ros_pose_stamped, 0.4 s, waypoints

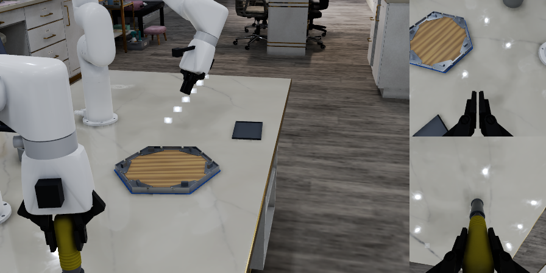R 444 -587 181, 1 -1 -100, 96 28 1, 34. L 410 276 165, -29 -43 -86, -82 57 0, 4. Camera 814 -1153 620, -22 89 -39, 97 23 -2
right_pose: {position: {x: 0.4440, y: -0.5866, z: 0.1813}, orientation: {x: 0.599, y: 0.801, z: 0.001, w: 0.006}}
right_gripper: {position: 0.0340}
left_pose: {position: {x: 0.4100, y: 0.2759, z: 0.1652}, orientation: {x: 0.447, y: -0.853, z: 0.126, w: 0.237}}
left_gripper: {position: 0.0040}

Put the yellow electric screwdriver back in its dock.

right_gripper: {position: 0.0702}
left_pose: {position: {x: 0.4099, y: 0.2760, z: 0.1653}, orientation: {x: 0.447, y: -0.853, z: 0.126, w: 0.238}}
left_gripper: {position: 0.0070}
